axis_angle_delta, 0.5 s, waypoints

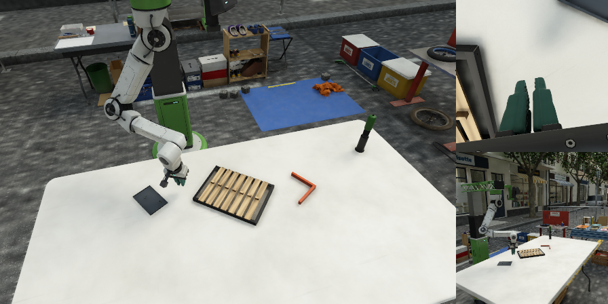R 574 -22 67, -19 10 -98, -46 -89 0, 10. Base. Camera 1449 8 1032, -71 16 -68, 24 97 -3

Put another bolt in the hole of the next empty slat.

position: -0.5 -16.9 -1.3; rotation: 0.40 0.89 0.23 26.9
